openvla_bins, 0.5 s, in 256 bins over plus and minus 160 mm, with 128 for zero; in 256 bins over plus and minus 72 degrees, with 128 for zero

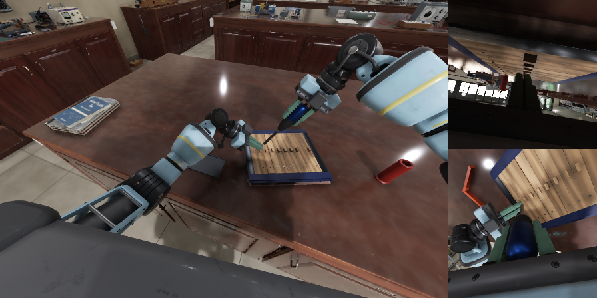R 222 -101 492, -42 55 72, 84 53 8, 35. L 142 -11 606, 81 44 38, 11 -76 65, 2. Base. Head 12 50. Camera 522, 0 -65 -76

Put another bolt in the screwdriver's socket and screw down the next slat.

124 133 131 128 128 128 58 128 127 128 128 128 128 8 128 128 128 128 128
